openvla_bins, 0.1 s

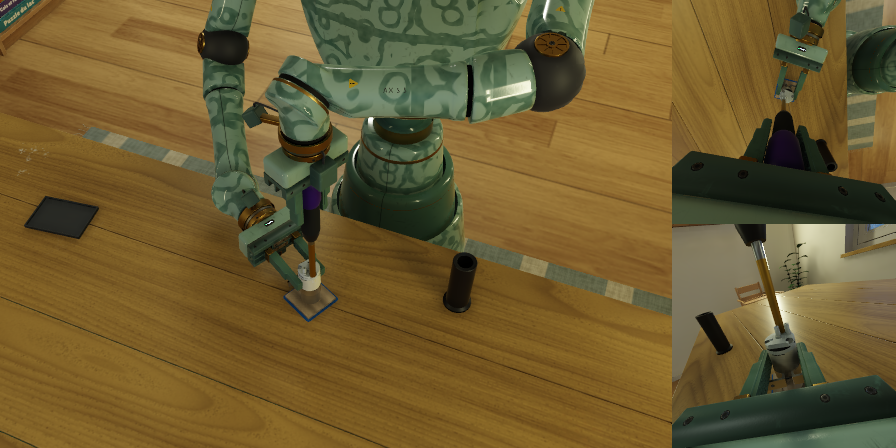R -47 84 1142, 62 67 -40, -78 49 -40, 35. L -39 -23 992, 0 65 76, 74 -51 44, 35. Base. Camera 989, -1 -65 -76

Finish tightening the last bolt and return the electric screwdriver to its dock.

128 128 128 128 128 128 76 128 129 129 128 128 128 57 128 128 128
